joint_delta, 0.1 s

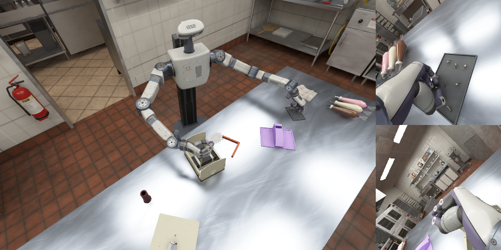R joints 79 40 -92 62 26 31 147, 750 -137 251, 6 100 3, 100 -6 7, 0, tips 17 32 122, 22 43 123, 5 41 122, -10 39 75, -21 37 73. L joints 25 56 -3 60 44 -58 12, 549 695 0, 0 0 -100, -83 -56 0, 4, tips 18 -33 107, 18 -61 108, 6 -43 74, -10 -40 66, -21 -39 59. Torso joints 607. Base. Camera 1259 -408 1075, -64 18 -75, 34 94 -7

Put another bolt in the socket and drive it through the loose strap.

R503501497502498497502500t501504499i499498499r500502491l501502487 L498498500499499504501499t500500500i500501500m500500500r500500500l499500500
